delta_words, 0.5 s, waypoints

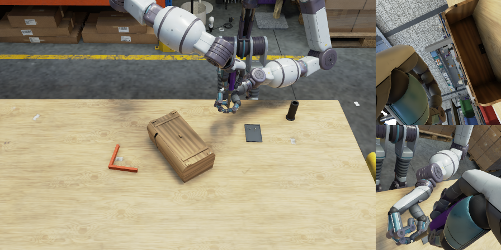R 185 925 1089, -2 100 -2, 76 3 65, 19, tips 22 38 154, 34 76 155, 9 78 155. L 180 1080 1086, -16 14 -98, 98 14 -14, 0, tips 24 -49 133, 28 -65 135, 9 -55 86. Base. Camera 1260, 1 73 68, 100 -1 0

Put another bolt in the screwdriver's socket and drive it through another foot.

R up 1 close 15t501516496i498493497m500491496 L left 2 up 2 tipnear 1t500499500i500501500m500500501 B500500500
